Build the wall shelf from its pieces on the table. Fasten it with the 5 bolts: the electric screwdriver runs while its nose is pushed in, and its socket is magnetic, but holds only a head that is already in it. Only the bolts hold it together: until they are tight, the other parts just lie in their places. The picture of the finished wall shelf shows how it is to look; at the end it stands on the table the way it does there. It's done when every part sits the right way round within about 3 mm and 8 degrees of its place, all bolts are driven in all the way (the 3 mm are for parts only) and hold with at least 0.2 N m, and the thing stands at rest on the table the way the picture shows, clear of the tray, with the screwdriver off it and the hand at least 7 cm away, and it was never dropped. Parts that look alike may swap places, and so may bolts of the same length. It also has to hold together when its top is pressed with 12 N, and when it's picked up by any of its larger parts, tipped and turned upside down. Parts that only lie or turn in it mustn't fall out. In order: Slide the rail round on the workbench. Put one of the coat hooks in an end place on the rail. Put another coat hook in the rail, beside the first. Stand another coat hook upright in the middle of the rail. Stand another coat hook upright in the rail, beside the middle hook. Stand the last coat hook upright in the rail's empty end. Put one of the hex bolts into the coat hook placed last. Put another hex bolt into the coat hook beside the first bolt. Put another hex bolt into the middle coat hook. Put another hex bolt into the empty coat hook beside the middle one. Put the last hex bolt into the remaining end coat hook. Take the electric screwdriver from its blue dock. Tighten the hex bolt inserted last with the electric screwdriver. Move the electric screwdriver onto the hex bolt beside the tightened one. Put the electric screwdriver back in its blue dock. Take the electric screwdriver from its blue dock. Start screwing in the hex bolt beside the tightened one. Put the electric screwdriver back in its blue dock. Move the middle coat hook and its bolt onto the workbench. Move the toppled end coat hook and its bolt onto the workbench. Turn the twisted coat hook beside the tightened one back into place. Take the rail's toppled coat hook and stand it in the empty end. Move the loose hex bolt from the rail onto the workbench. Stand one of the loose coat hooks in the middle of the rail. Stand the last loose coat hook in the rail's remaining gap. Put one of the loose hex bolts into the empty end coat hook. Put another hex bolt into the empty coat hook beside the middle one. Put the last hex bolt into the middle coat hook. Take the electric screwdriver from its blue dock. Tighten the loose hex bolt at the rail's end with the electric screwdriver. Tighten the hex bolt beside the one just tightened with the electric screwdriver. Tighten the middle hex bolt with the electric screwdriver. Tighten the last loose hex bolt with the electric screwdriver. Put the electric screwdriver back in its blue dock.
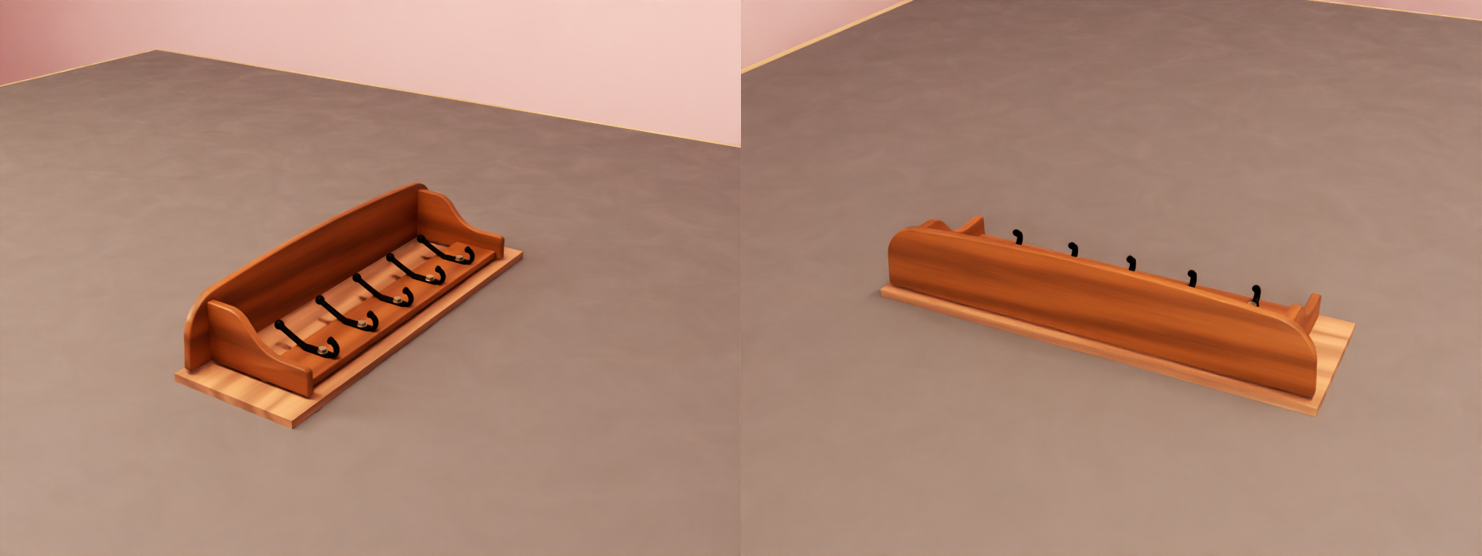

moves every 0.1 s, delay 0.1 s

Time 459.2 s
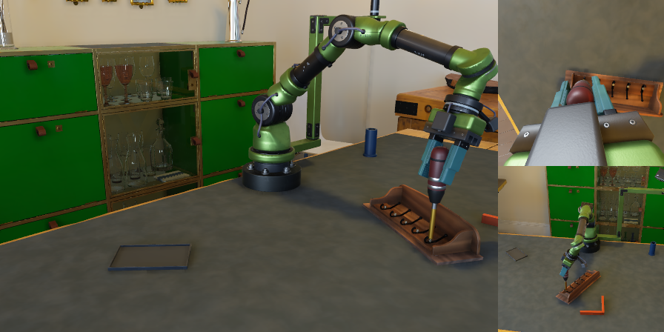C517 R588576465467592480448500586039e555508532

hold
hold
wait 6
R500501501
R500503501
R500502500
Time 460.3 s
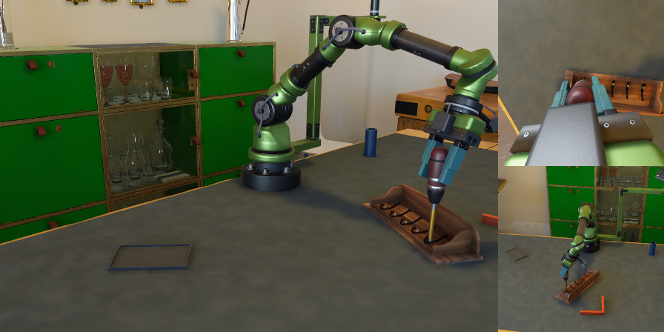C517 R588577465467592481450500587039e555508532

hold
R499500500
R499500500
R500501500
R500503500
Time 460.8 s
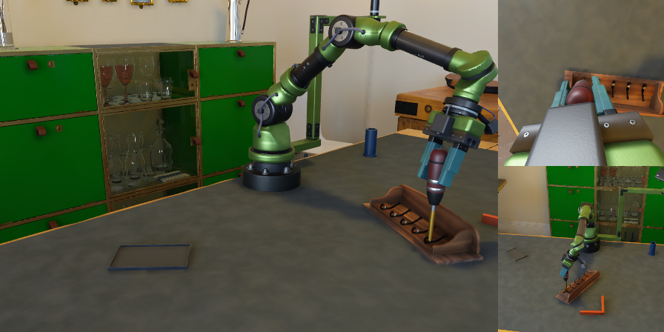C517 R587578465467592481450500587039e555508532

R500504500
R500505500
hold
hold
hold
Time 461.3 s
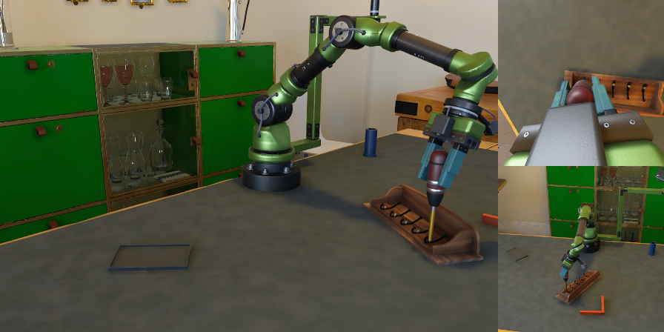C517 R588578465467592481450500587039e556509532

hold
hold
hold
hold
hold
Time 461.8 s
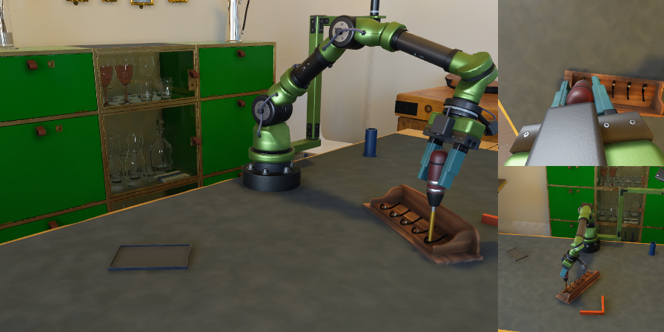C517 R588578465467592481450500587039e556509532

Re510502508
hold
hold
hold
hold
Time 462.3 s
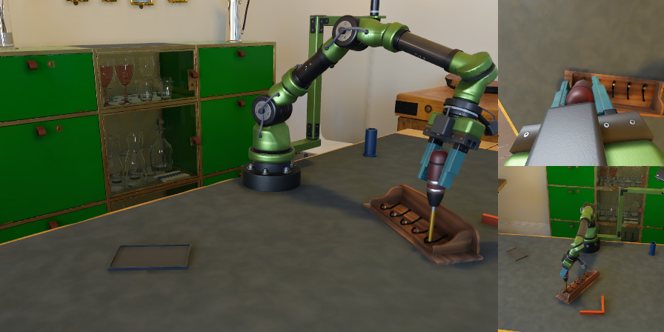C517 R588578465467592481450500586039e558509534

hold
hold
hold
hold
hold
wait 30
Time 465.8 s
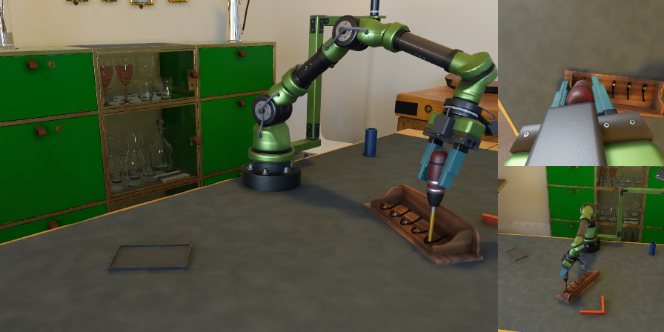C517 R588578465467592481450500586039e558509534

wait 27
R500504500
hold
R499504500
hold
R500504500
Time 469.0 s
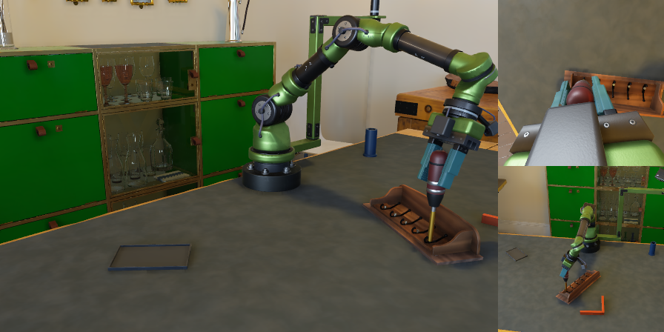C517 R588579465467592481450500586039e558509534

hold
hold
hold
R499504500
hold
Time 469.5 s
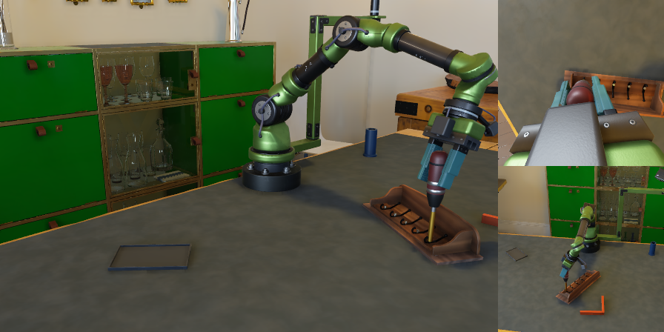C517 R588579465467592481450500586039e558509534

R500504500
hold
hold
hold
hold
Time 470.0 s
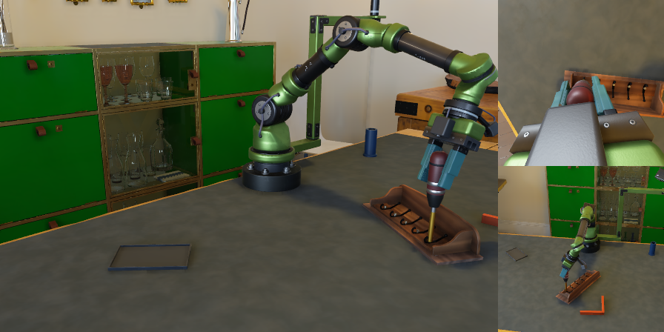C517 R588579465467592481450500586039e558509534

hold
R499504500
hold
R500504500
hold
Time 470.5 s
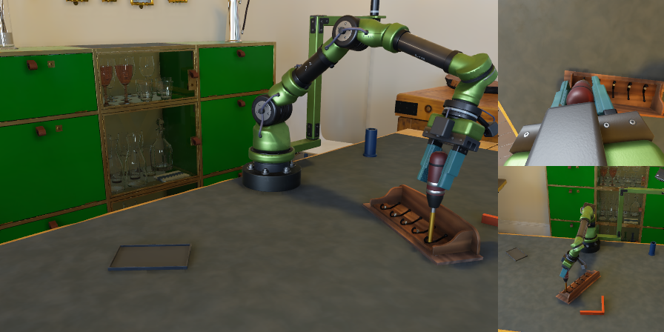C517 R587579465467592481450500586039e558509534

hold
hold
hold
hold
hold
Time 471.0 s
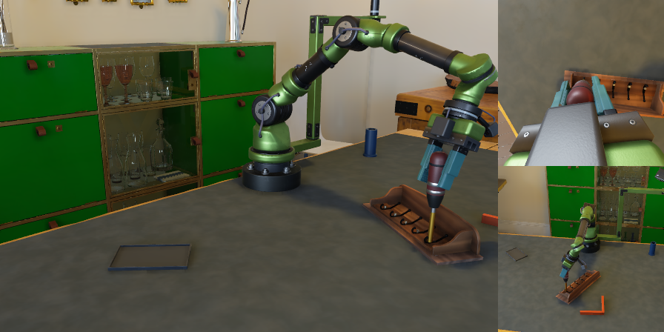C517 R588579465467592481450500586039e558509534

Re511504508
hold
hold
hold
hold
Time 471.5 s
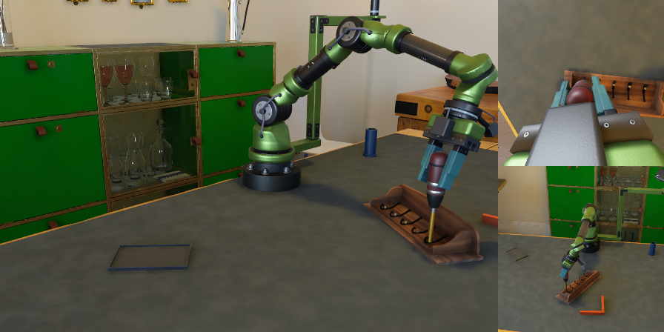C517 R588579465467592481450500586039e560510536

R499503501
R499501502498500500500
R499501504496500500500
R498501507494500499500
R497502511491501498500
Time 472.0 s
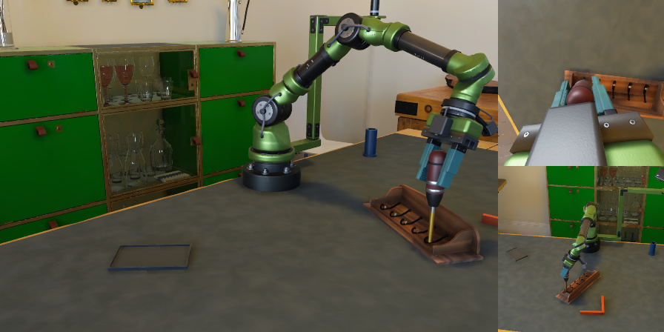C517 R587579466467592477449504586039e560508538

R496503515488501497500
R495504518486500497500
R495505520485500497500
R495506520486501497500
R495506518487501497500
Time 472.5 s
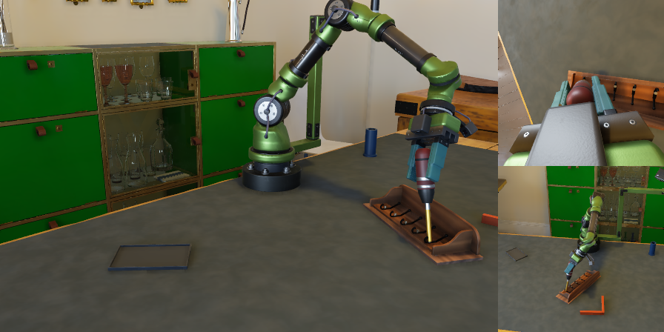C517 R585580475474584452451532581039e555498554

R496505515489501498500
R497502511492500499500
R498497506496500499500
R500491501500501500500
R501488498504500501500
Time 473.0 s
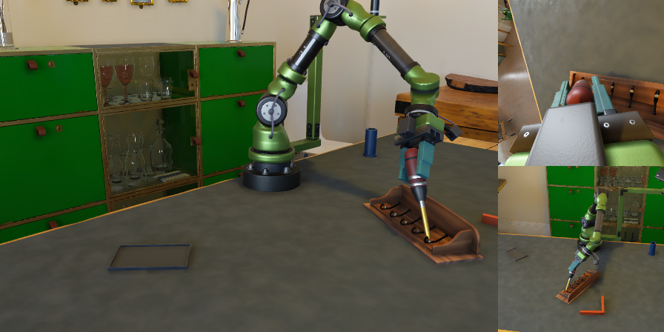C517 R583581481477576439453546575039e553494564

R501487495509500502500
R501487494513500503500
R502488495515500503500
R501491497515500503500
R501493497516500504500
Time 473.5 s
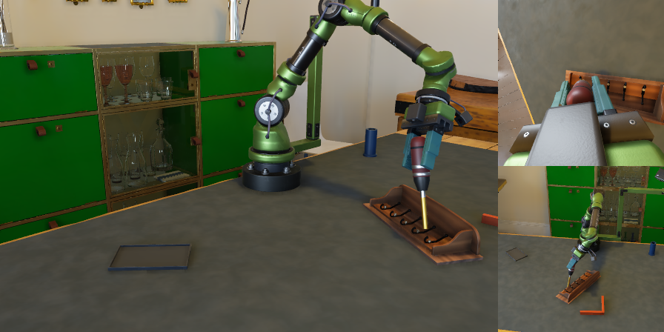C517 R584574478472586457451526583039e552494557

R501495496515500504500
R501498496513500503500
R501499496510500502500
R501500496506499502500
R501500497504499501500
